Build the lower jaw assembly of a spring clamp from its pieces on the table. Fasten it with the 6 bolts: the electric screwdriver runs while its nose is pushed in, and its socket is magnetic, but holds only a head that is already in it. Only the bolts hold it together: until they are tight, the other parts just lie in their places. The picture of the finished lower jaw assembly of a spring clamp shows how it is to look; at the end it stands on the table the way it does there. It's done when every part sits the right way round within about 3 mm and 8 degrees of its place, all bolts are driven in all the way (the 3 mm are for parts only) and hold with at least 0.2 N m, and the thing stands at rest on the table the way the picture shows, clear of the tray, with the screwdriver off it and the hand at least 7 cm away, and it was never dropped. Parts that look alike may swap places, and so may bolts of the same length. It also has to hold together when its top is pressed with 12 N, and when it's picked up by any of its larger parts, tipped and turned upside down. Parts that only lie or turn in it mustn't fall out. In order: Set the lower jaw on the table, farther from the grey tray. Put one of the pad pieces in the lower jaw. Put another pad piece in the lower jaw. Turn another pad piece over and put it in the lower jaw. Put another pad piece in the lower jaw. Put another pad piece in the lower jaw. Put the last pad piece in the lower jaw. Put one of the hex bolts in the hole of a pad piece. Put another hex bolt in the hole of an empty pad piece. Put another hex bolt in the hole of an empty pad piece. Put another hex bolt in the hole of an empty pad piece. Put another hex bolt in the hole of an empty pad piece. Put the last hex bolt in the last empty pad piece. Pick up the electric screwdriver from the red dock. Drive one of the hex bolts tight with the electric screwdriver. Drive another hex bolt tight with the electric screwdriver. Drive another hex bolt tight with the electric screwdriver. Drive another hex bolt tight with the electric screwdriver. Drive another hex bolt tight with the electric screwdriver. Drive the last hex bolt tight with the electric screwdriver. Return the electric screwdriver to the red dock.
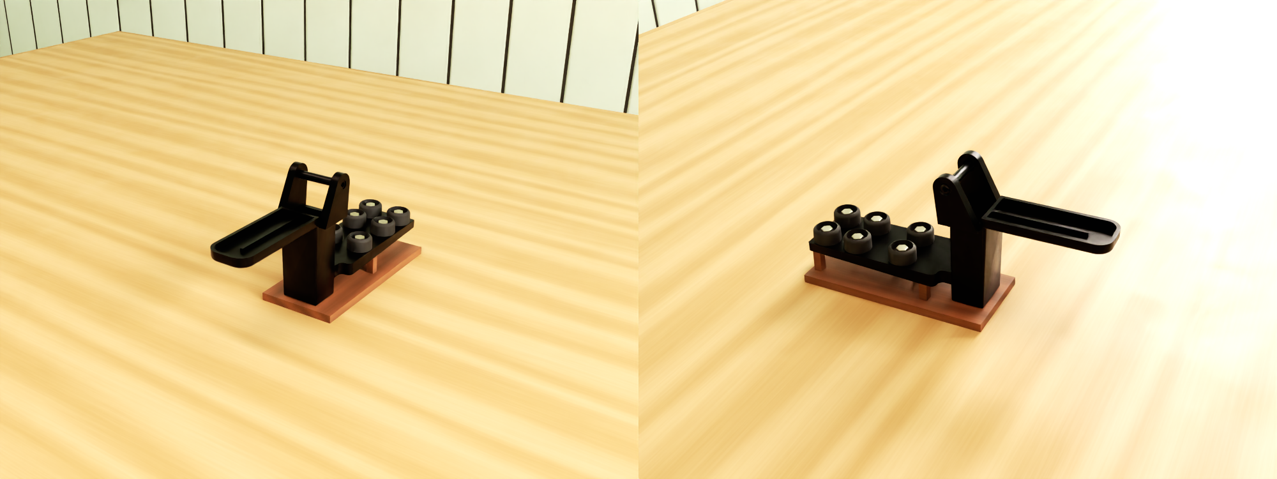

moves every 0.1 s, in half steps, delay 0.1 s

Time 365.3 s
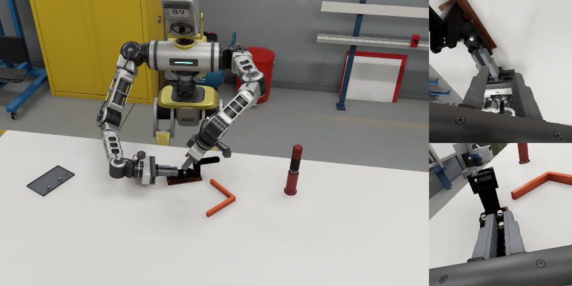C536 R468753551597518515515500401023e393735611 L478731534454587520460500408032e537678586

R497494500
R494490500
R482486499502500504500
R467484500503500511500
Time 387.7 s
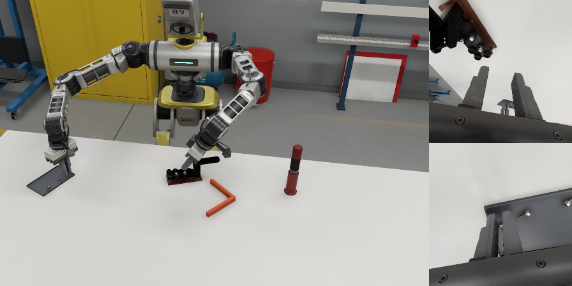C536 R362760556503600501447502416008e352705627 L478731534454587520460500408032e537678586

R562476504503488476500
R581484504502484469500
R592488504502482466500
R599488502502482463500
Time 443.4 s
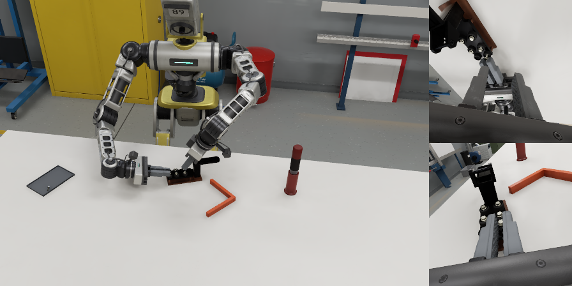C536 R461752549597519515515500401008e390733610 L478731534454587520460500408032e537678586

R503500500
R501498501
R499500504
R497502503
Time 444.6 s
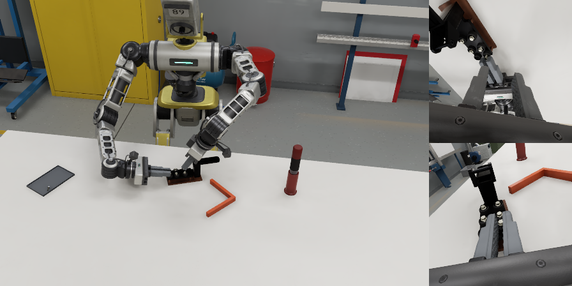C536 R461752549597519515515500401008e390733610 L478731534454587520460500408032e537678586

hold
hold
hold
hold
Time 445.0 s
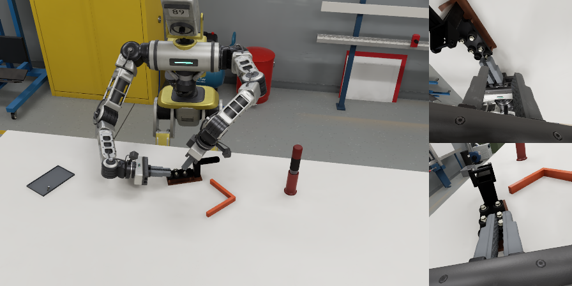C536 R461752549597519515515500401008e390733610 L478731534454587520460500408032e537678586

hold
hold
hold
hold
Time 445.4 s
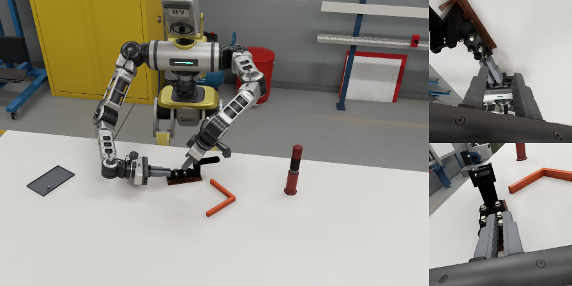C536 R461752549597519515515500401008e390733610 L478731534454587520460500408032e537678586

hold
hold
hold
hold
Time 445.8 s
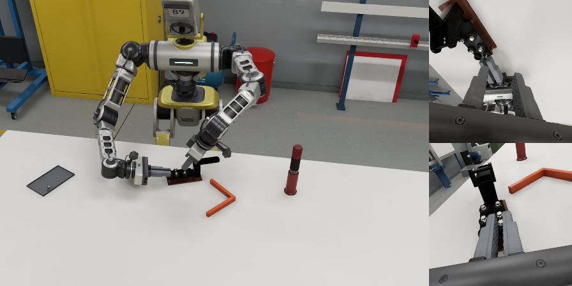C536 R461752549597519515515500401008e390733610 L478731534454587520460500408032e537678586

hold
hold
hold
hold
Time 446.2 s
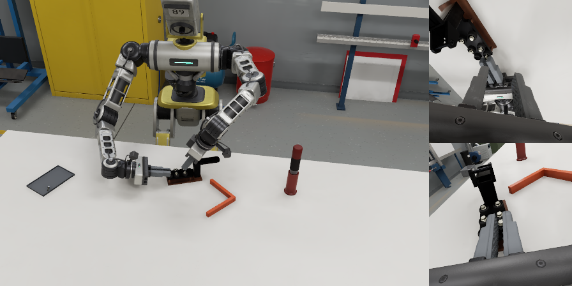C536 R461752549597519515515500401008e390733610 L478731534454587520460500408032e537678586

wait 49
R500500500500500500514
R500500500500500500505
hold
hold
R497498500
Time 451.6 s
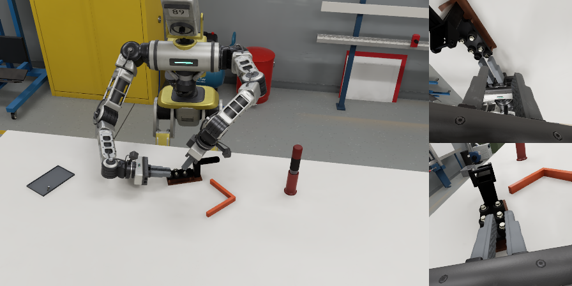C536 R461752549597519515515500401013e390733610 L478731534454587520460500408032e537678586

R497492500
R492486500504500501500
R483484498511502505500
R472486495523506511500
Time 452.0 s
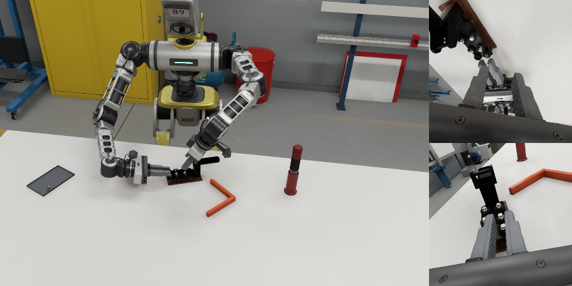C536 R460751549597519515515502401013e389733610 L478731534454587520460500408032e537678586

R459488494537512519500
R447492495553518525500
R439498492565522530500
R436502492569526532500
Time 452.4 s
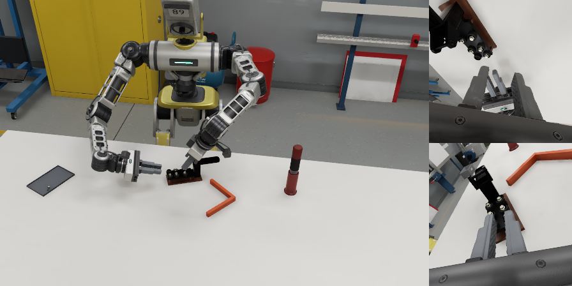C536 R451748548595528513504531405013e382729611 L478731534454587520460500408032e537678586

R436504492570530533500
R438506494570534533505
R436506495568538533500
R438504496566540535497
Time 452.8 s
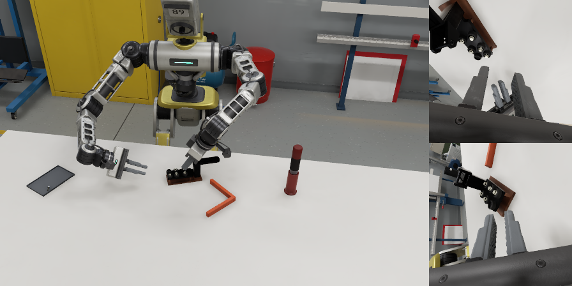C536 R437749547589544512472572436018e374721611 L478731534454587520460500408032e537678586

R438500496565542533500
R436500495563546532500
R435500494560550532500
R435498494556552531500
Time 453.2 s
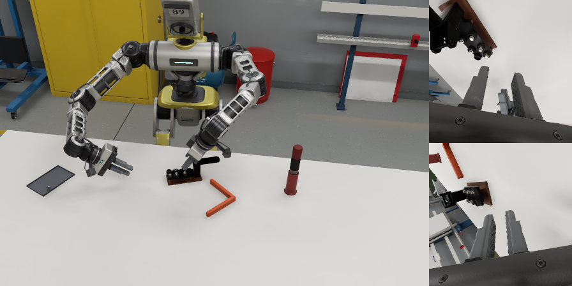C536 R423750546579560510441580491015e368714611 L478731534454587520460500408032e537678586

R435500494556556531500
R435502491555558529500
R437502488552560529500
R436502489548562531500
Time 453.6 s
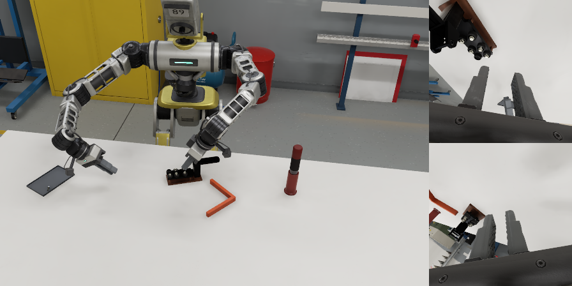C536 R408749544568573508434556549015e364707612 L478731534454587520460500408032e537678586

R438502494543564530500
R438502496542566528500
R435502494539570528500
R433504492536572529500
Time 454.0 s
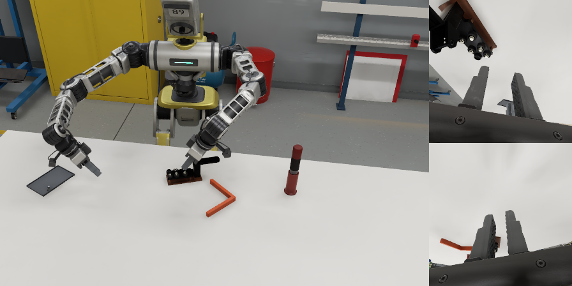C536 R394750543553584506461518590015e362702611 L478731534454587520460500408032e537678586

R433504495533572526500
R442504495528564523500
R456502497519550518500
R467500497513540515500
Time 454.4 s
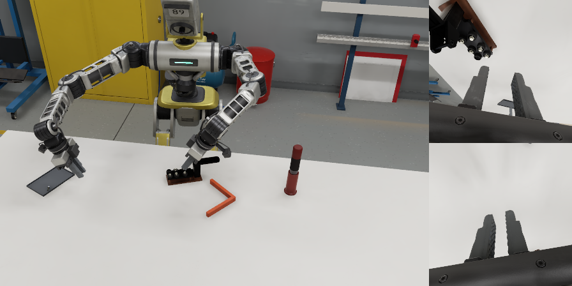C536 R380751542538592504512491599015e362698611 L478731534454587520460500408032e537678586

R469502495512538514500
R469502495510538512500
R469502495509538514500
R467500497509538514500
